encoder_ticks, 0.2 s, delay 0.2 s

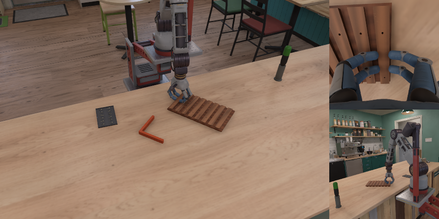R joints 14 35 124 1 21 131, 736 -106 13, 1 0 -100, -82 -57 -1, 19, tips 18 -18 130, 18 17 130, -18 17 130, -18 -18 130. Torso joints 355. Base. Camera 1755 -606 928, -70 28 -66, 38 93 0
2205,2443,3462,2054,2286,3540,19,18,-18,130,18,17,130,-18,17,130,-18,-18,130,355,0,0,2048

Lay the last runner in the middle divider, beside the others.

2207,2445,3460,2050,2287,3540,18,18,-18,130,18,15,129,-18,17,130,-18,-17,130,355,0,0,2048
